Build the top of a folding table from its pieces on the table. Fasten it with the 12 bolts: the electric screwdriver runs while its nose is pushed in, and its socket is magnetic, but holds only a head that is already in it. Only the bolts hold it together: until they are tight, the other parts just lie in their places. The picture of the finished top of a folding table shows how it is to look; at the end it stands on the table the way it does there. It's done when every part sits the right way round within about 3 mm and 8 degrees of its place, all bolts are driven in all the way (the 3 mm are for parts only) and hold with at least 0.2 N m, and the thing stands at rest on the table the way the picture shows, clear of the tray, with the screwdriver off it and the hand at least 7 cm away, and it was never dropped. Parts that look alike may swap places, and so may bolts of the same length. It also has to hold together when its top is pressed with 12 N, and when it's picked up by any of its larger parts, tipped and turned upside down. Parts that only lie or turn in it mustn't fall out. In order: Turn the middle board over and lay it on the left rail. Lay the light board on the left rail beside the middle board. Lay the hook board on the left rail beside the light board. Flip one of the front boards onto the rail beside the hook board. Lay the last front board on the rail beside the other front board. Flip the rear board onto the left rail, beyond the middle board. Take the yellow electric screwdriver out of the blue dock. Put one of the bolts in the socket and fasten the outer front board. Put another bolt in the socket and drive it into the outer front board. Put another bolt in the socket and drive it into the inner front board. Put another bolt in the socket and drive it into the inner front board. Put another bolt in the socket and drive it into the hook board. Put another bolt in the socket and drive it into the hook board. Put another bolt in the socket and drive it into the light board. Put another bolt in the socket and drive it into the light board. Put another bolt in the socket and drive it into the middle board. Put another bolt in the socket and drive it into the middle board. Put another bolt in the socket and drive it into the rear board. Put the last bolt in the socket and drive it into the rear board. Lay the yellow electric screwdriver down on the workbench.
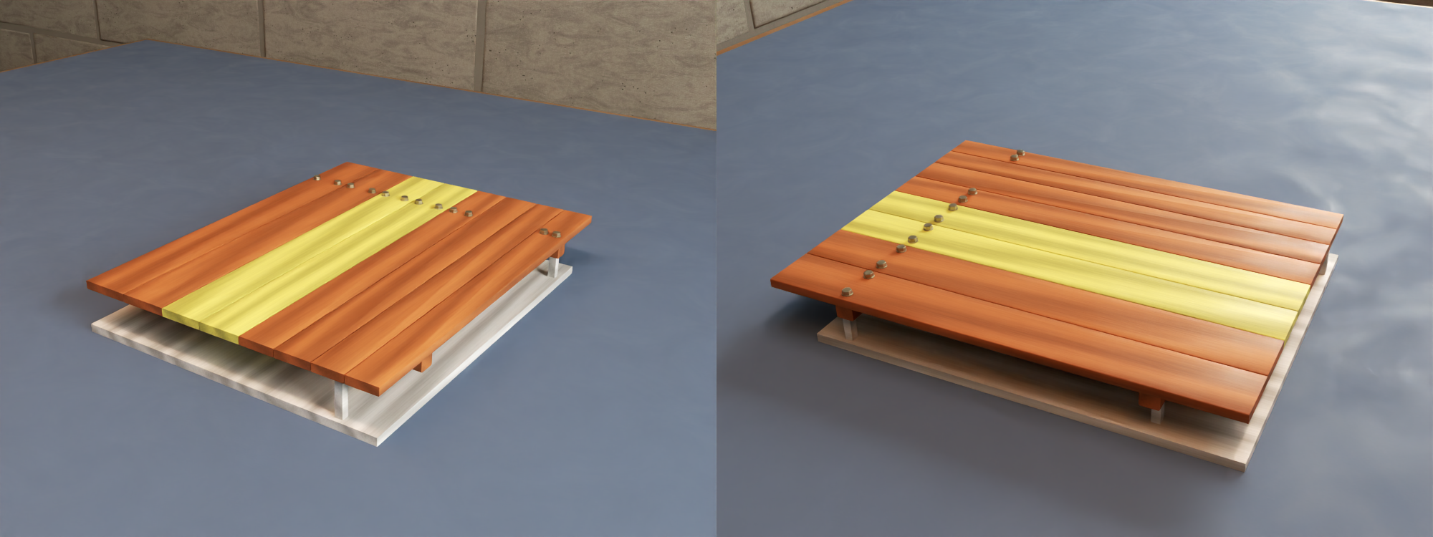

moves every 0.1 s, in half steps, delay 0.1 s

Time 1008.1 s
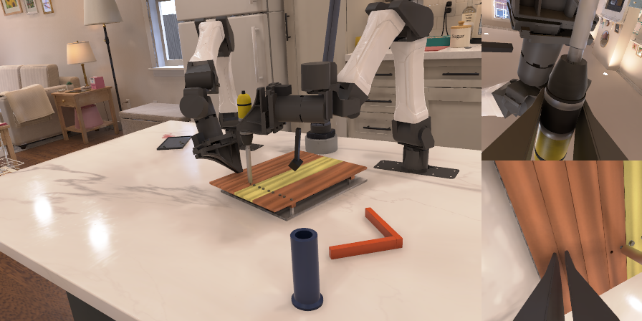C519 R492587498528592471553460425008 L492559477411505546454508411031

hold
L523598511521498465500
hold
L524598507
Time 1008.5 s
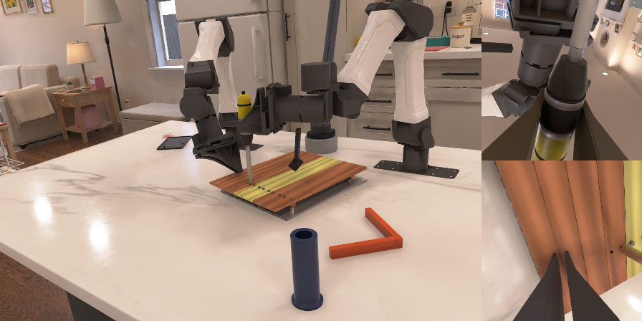C519 R492587498528592471553460425008 L492559477411505546454509411031

hold
hold
L523600511
hold
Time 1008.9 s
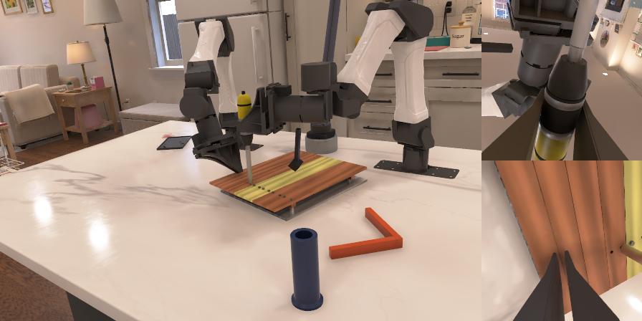C519 R492587498528592471553460425008 L492559477411505546454508411031

hold
hold
L523600511
hold
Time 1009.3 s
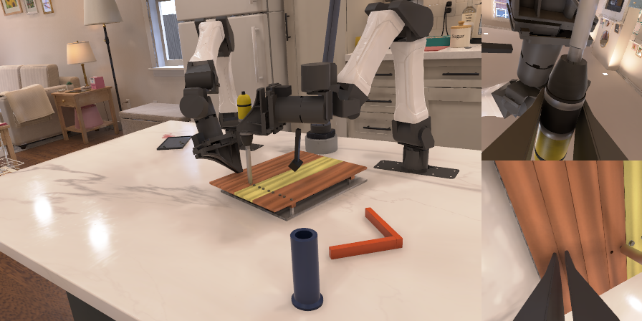C519 R492587498528592471553460425008 L492559477411505546454509411031

hold
hold
L524600510
hold
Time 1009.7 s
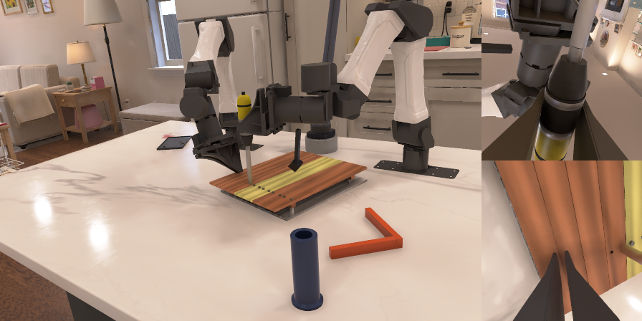C519 R492587498528592471553460425008 L492559477411505546455509411031

hold
L523600511
hold
hold
